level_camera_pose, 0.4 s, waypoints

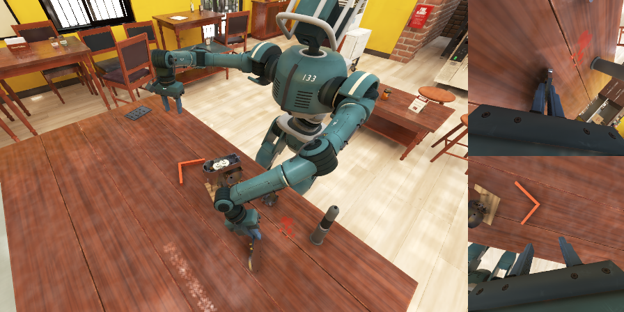R -258 489 790, 0 100 0, -94 1 33, 50. L 83 723 335, 52 84 -17, 82 -55 -16, 7. Base. Camera 766, 0 70 72, 100 -1 0
R435622448500600500406501533050 L521681334552584483582445484007 B500500500

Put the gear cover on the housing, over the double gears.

R447622439505599486410511543059 L520669335550586488586449491000
